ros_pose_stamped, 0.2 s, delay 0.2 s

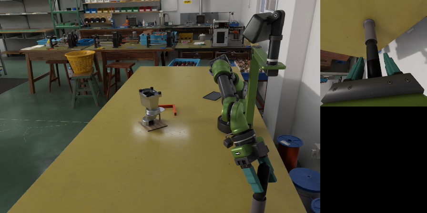R -9 628 155, -41 40 -82, -70 -72 0, 56. Camera 173 1244 648, 16 -91 -39, -99 -16 -4
pose: {position: {x: -0.0089, y: 0.6285, z: 0.1546}, orientation: {x: -0.882, y: 0.360, z: 0.281, w: 0.113}}
gripper: {position: 0.0561}

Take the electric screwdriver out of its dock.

pose: {position: {x: -0.0091, y: 0.6286, z: 0.1548}, orientation: {x: -0.882, y: 0.360, z: 0.281, w: 0.113}}
gripper: {position: 0.0181}
